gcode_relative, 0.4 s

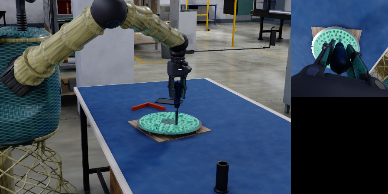R 723 -156 191, 1 1 -100, -99 -15 -1, 34. Base. Camera 370 -1765 646, 12 95 -27, 99 -13 0

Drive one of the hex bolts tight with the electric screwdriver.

G91 G1 X10.5 Y-4.1 Z10.5 A0.0 B0.0 C0.0 S24.0
